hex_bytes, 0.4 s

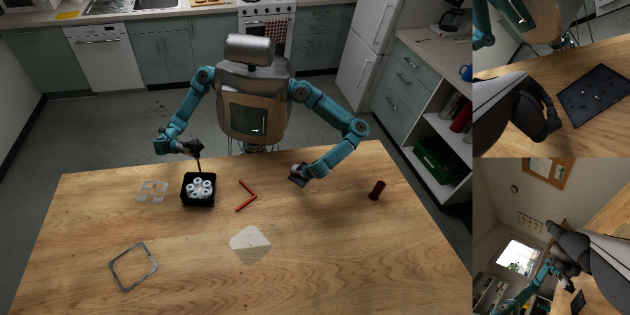R -148 806 828, 88 -31 36, 41 10 -91, 0, tips 67 95 79, 21 31 70, 5 32 62. L 282 1082 817, 14 99 8, 74 -6 -67, 0, tips 18 -38 102, 20 -51 103, 7 -43 71. Base. Camera 1902, -2 75 67, 100 3 0

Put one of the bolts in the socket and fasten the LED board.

800800800800800800FFF8008008008008008008008008009357B195973781BBBCF2B7FC82D81D7F27BE82780280282F800800800
